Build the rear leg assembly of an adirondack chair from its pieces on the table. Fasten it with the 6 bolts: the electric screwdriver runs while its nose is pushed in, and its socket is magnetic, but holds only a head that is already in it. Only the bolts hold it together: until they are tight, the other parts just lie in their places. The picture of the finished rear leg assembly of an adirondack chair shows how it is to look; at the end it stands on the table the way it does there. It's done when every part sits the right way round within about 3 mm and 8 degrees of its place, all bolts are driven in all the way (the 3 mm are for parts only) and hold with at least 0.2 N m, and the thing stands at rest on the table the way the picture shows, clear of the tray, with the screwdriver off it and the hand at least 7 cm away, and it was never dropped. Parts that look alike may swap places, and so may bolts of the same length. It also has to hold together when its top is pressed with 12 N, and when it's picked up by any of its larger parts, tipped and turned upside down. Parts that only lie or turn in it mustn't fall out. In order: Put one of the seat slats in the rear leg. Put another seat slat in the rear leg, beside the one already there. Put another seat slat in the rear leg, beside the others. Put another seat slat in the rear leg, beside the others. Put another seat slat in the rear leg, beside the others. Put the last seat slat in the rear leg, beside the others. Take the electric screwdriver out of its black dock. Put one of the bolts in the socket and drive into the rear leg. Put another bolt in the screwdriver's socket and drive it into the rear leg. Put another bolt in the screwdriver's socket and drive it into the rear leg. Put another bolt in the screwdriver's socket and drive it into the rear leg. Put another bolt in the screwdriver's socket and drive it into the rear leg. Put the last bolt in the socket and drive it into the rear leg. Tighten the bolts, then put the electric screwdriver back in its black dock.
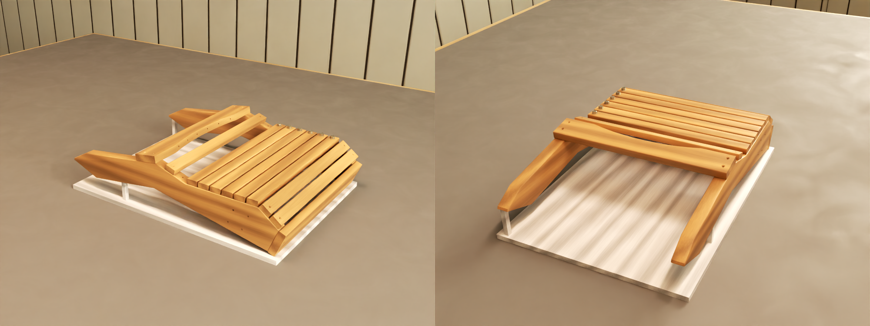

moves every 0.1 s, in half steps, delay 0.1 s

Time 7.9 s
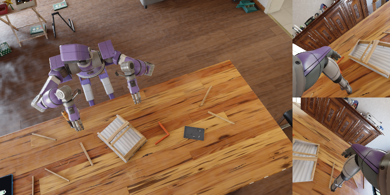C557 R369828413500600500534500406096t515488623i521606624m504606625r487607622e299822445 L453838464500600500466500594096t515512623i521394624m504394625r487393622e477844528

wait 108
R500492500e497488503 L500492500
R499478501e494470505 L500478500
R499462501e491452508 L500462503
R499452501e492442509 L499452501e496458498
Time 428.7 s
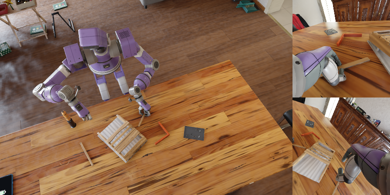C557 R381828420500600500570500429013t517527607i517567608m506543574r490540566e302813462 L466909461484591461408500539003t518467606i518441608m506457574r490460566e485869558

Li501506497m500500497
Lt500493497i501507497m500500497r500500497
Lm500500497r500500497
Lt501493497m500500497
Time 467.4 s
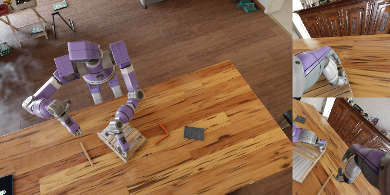C557 R370828395500600500570500429013t517527607i517567608m506543574r490540566e291813437 L428890378475591466426505567012t517473606i518436607m506457573r490460565e454861479

Lt500500501i499497501r500500501
hold
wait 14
L500502500
L500506500
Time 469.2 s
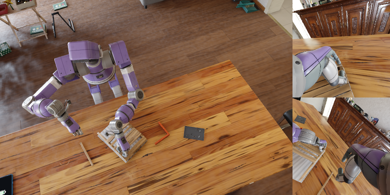C557 R370828395500600500570500429013t517527607i517567608m506543574r490540566e291813437 L428891378475591466426505567013t517473606i517433608m506457575r490460566e454861480

L499508499
L499508499
L500506500
L499508501
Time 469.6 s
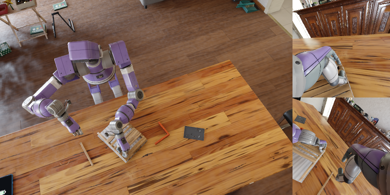C557 R370828395500600500570500429013t517527607i517567608m506543574r490540566e291813437 L428892378475591466426505567013t517473606i517433608m506457575r490460566e454861480

L500508500
L500500500
Lt500500501
hold
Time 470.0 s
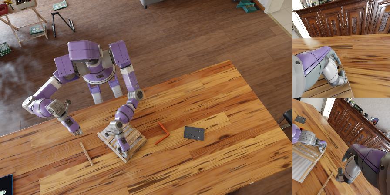C557 R370828395500600500570500429013t517527607i517567608m506543574r490540566e291813437 L428892378475591466426505567013t517473606i517433608m506457575r490460566e454861480

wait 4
L501500499
L503500497t499500500
L504500496
L506500495
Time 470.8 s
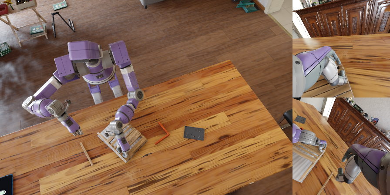C557 R370827395500600500570500429013t517527607i517567608m506543574r490540566e291813437 L429892378475591466426505567012t517473607i517433608m506457575r490460566e454861480

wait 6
Lt500501500
hold
hold
L500498500
L499490501t501500500
